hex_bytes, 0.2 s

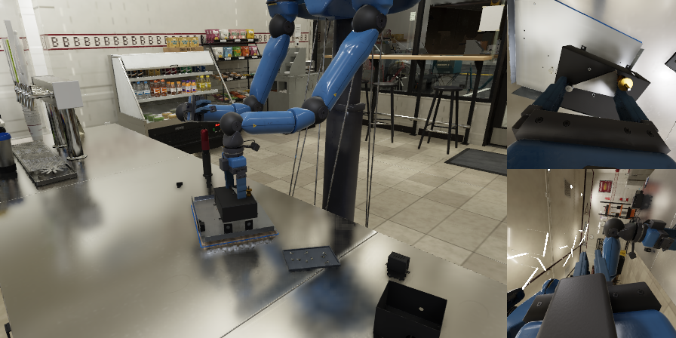R -175 209 1226, 52 -26 -81, -8 93 -35, 14. L -72 461 1050, 1 100 1, 44 0 -90, 88. Base. Camera 597, -1 35 94, 100 3 0

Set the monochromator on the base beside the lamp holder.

78A69183C7B58208F9D897FF80583D7ED80580B2AF800800800
